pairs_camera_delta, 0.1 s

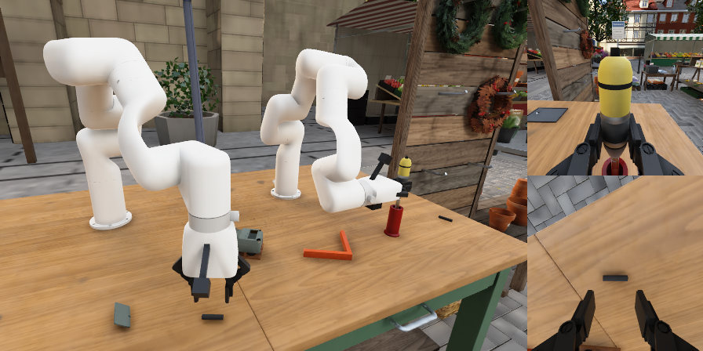R -102 227 579, -3 94 33, -100 -3 -1, 54. L 414 30 885, 89 -12 43, 45 30 -84, 31. Camera 480, 3 -94 -33

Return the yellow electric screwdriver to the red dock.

R: position x=+0 y=+0 z=+0 | L: position x=-1 y=+28 z=+11 rotation rx=+0.2 ry=+0.0 rz=+0.2 grip=-31
